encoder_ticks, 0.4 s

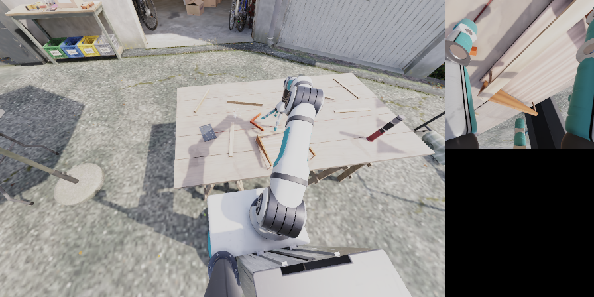R joints 26 63 57 -5 73 161, 631 -303 900, -25 3 -97, -96 9 25, 158, tips 0 -90 146, 112 -36 130, 53 72 146, -52 72 146, -112 -36 130. Torso joints 723. Base. Head -8 58. Camera 12 175 1655, 52 -7 -85, -14 -99 0
2344,2769,2693,1991,2884,3881,158,0,-90,146,112,-36,130,53,72,146,-52,72,146,-112,-36,130,723,0,0,2048,1956,2707

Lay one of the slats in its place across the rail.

2341,2758,2712,1991,2867,3874,155,0,-83,146,114,-36,128,50,68,146,-50,68,146,-113,-37,129,723,0,0,2048,1955,2707
